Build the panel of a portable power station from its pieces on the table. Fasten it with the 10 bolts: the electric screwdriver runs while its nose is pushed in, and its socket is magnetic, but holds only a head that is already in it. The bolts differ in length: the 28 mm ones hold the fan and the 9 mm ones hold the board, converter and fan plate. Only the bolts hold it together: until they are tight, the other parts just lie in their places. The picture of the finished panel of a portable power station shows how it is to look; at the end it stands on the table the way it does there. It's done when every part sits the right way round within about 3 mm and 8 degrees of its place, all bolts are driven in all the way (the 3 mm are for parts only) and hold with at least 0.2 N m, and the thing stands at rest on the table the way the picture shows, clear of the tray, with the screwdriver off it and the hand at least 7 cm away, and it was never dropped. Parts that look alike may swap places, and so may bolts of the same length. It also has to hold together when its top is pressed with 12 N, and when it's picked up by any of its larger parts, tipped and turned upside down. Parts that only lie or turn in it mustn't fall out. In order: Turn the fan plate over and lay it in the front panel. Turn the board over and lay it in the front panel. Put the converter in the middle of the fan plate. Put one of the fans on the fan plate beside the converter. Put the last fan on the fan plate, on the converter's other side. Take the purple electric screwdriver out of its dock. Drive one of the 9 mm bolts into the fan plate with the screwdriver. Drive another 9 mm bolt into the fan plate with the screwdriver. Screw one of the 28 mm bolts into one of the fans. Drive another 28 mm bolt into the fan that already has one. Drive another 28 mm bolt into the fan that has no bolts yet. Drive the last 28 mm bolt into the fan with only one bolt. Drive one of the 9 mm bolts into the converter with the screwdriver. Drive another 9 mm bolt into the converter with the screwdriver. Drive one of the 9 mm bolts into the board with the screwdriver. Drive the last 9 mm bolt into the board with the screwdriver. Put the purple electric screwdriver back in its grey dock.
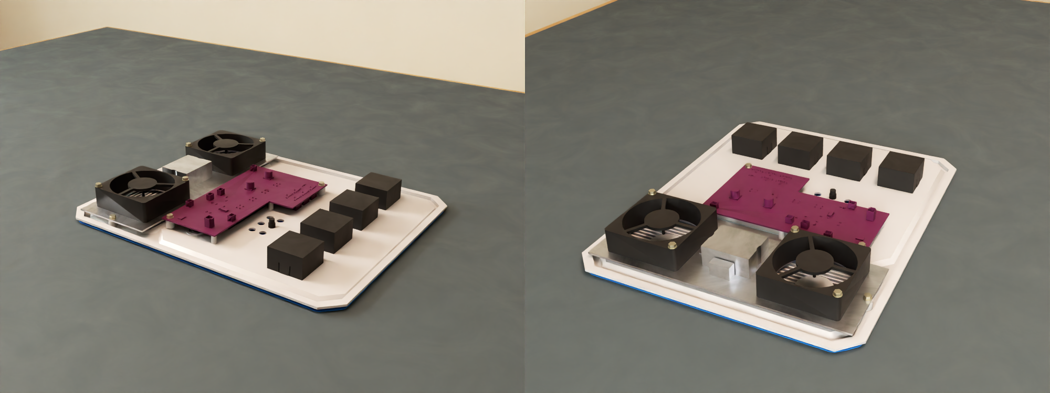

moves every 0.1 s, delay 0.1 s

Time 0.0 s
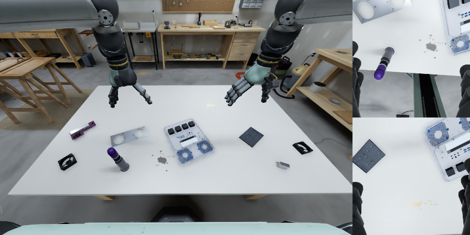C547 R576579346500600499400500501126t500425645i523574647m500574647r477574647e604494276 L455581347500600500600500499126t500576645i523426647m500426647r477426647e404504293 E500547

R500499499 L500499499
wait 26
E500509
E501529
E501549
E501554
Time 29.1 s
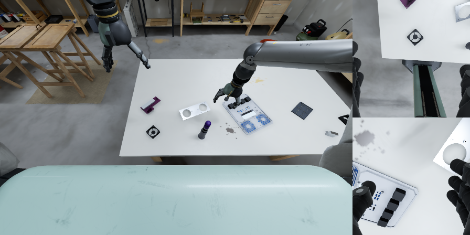C561 R573648358500600501421499562098t500442645i523557647m500557647r477557647e610541305 L455576350500600500600500499126t500576645i523426647m500426647r477426647e405499296 E500560

R467524525501519501500
R468525525501519501500e459523523
R468525525501518501500t500499500 Le502500502
R467525526501518501500
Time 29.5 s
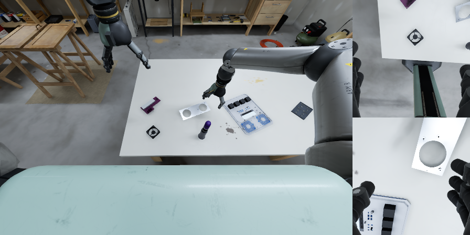C561 R559661369499600502442498582099t500441645i523558647m500558647r477558647e593554314 L455577350500600500600500499126t500576645i523426647m500426647r477426647e404500296 E500560

R474526519501514500500e458526512
R482523512502510500500
R491522504501505500500
R497515500
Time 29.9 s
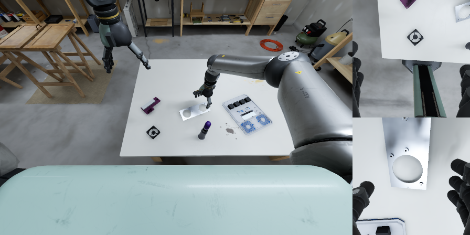C561 R549672377499600502460498591099t500440645i523558647m500558647r477558647e580563318 L455577350500600500600500499126t500576645i523426647m500426647r477426647e405500296 E500560

R500507499
hold
hold
hold
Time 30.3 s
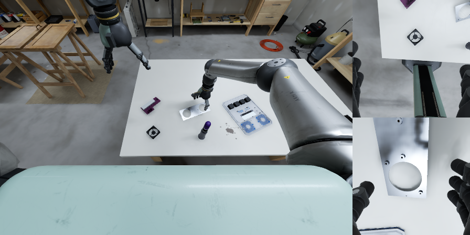C561 R549675378499600503460497591099t500440645i523558647m500558647r477558647e578564318 L455577350500600500600500499126t500576645i523426647m500426647r477426647e404500296 E500560

hold
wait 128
R502503497500501500500
R504508496500502500500
R506515495500503501500
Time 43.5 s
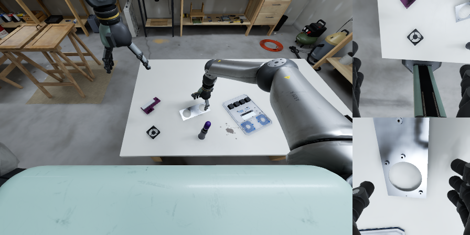C561 R549676377499600503460497592099t500440645i523558647m500558647r477558647e579565318 L455577350500600500600500499126t500576645i523426647m500426647r477426647e405500296 E500560

R507521494501503501500
R505523495
R502520497
R500514498500500500500
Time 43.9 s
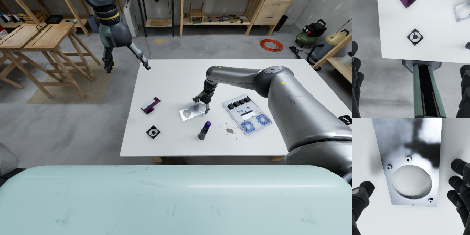C561 R551686376498600503463496593099t500440645i523558647m500558647r477558647e578572316 L455577350500600500600500499126t500576645i523426647m500426647r477426647e404500296 E500560

R500508499
hold
R501500499
hold
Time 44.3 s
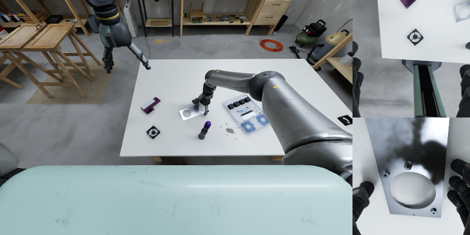C561 R551689376498600503463497593099t500440645i523558647m500558647r477558647e577574316 L455577350500600500600500499126t500576645i523426647m500426647r477426647e404500296 E500560

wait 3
R500500499
R500501499
R500501498
hold
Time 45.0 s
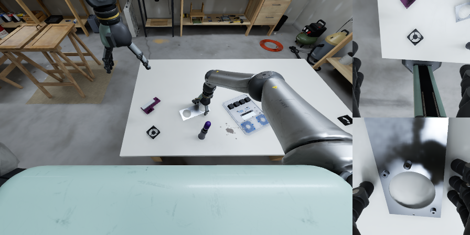C561 R552689376498600503463497593100t500440645i523558647m500558647r477558647e576574316 L455577350500600500600500499126t500576645i523426647m500426647r477426647e405500296 E500560

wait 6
Rt500503500i500498500m500498500r500498500
Rt500507500i500494500m500494500r500494500
Rt500510500i500491500m500491500r500491500
Rt500512500i500489500m500489500r500489500
